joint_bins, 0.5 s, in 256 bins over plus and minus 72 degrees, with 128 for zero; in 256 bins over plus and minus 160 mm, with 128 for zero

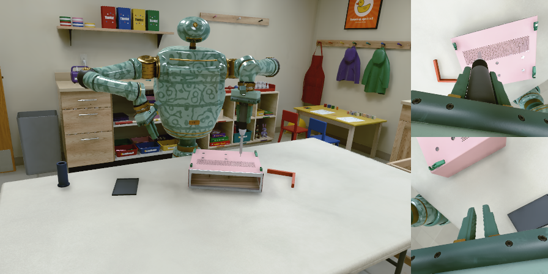R joints 78 68 -81 117 -108 82 -38, 410 -243 200, 1 38 -93, 87 -46 -18, 14. L joints 104 17 -93 67 133 -111 41, 574 100 302, 1 0 -100, -71 -70 0, 33. Torso joints 343. Base. Camera 1702 -395 600, -92 27 -30, 27 96 4

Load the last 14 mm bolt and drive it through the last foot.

144 128 118 136 97 163 143 32 122 124 133 93 121 126 99 0 128 128 128 128
